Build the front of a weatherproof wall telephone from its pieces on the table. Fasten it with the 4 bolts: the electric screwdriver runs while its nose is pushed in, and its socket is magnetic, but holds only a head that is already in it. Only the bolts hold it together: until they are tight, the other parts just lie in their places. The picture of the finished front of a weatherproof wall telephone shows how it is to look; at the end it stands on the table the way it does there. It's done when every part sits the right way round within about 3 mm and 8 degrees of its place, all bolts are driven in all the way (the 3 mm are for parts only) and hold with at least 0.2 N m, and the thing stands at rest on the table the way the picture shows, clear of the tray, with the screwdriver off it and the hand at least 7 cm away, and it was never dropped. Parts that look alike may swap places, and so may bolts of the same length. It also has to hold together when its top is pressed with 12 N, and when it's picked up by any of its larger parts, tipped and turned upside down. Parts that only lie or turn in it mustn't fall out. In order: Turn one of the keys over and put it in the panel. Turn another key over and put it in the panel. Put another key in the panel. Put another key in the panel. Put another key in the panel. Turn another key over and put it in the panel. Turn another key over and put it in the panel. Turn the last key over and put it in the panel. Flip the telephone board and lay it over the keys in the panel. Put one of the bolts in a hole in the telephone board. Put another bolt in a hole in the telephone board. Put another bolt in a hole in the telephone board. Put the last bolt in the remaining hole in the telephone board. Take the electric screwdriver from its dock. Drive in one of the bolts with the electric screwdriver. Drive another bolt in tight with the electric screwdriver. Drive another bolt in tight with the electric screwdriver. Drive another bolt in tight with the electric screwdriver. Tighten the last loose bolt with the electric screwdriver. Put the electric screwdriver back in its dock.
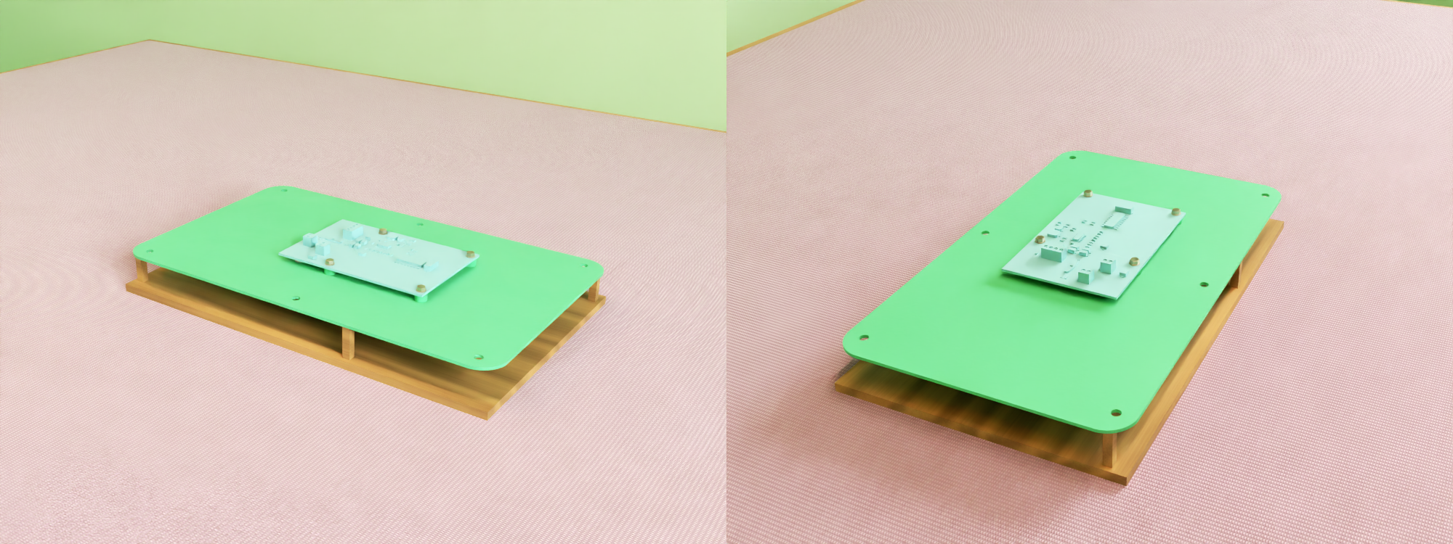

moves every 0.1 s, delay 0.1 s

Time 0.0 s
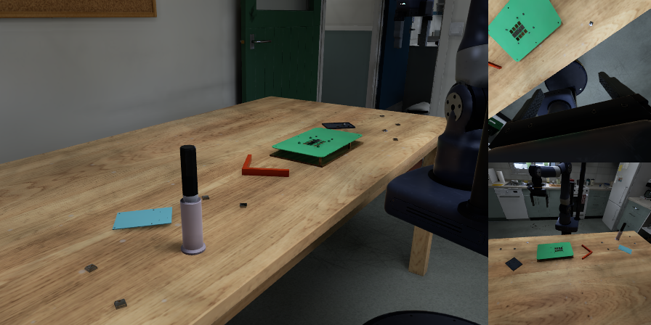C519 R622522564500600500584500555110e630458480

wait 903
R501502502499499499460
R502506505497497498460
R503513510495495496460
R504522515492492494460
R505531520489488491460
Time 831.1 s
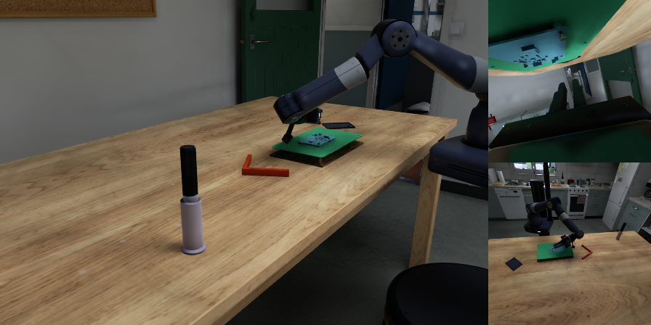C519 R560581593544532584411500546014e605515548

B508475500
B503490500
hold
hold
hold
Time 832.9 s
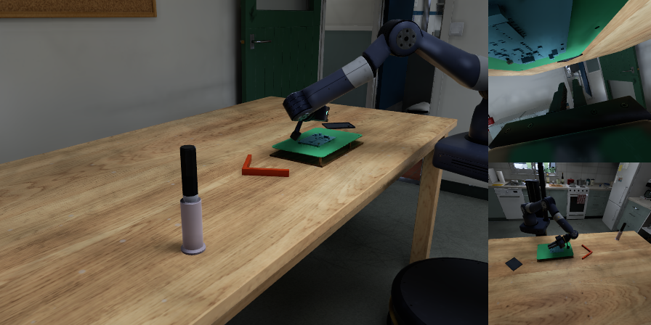C519 R565581598543532584411500546017e610515553

R513500517499504504500
R516502522497507507500
R518502523495513512500
R519502522494519517500
R517502520494525520500
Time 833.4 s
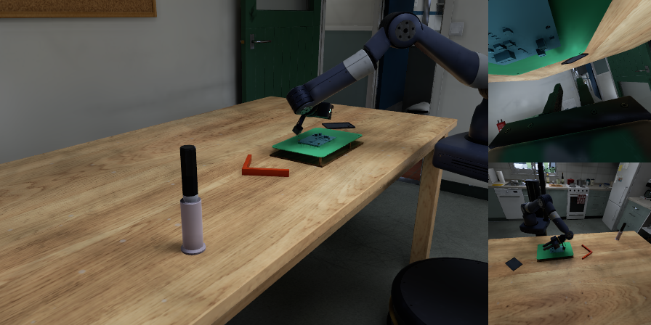C519 R573582609551543575420491559030e613507564

R514503517493528521500
R513502515493530521500
R514502514494531519500
R514502514494533518500
R514502515494533516500
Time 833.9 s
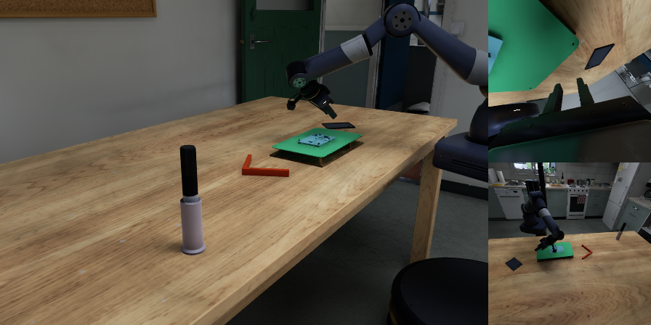C519 R580583617560569541464477590030e617503576

R513502515494534514500
R512502514494535513500
R512502513494535511500
R512503514493535509500
R511502514493536507500
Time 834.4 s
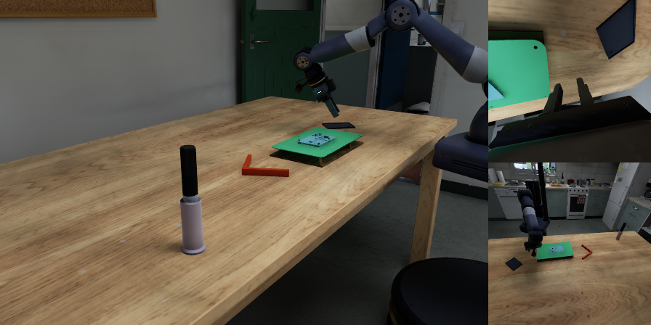C519 R587585625549586491539487591030e627499596

R511501514492536506500
R511501515491536505500
R512502516490536503500
R511502515489536502500
R509502515487536501500
